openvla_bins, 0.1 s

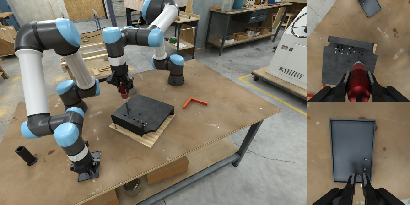R -300 324 722, 5 78 63, 97 -19 15, 15. L -162 -71 812, 5 78 62, -92 -20 32, 37. Camera 724, -5 -78 -63

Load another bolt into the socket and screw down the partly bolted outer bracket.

128 129 129 128 128 128 45 128 128 128 128 128 128 81
